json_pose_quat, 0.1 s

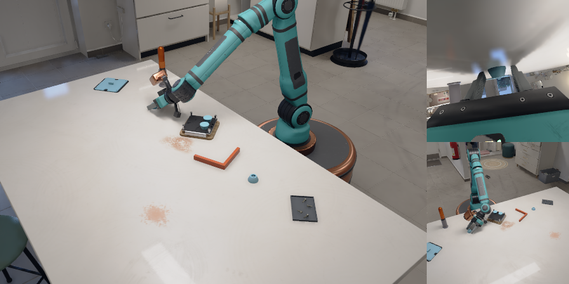R 772 -23 775, 50 -64 -58, 79 62 0, 56. Base. Camera 948 1628 1691, -22 -79 -57, -96 27 0
{"arm": {"position": [0.772, -0.023, 0.775], "rotation": [0.413, 0.389, 0.799, -0.201], "gripper": 0.056}, "base": [0.000, 0.000, 0.000]}

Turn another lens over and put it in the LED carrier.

{"arm": {"gripper": 0.031}}
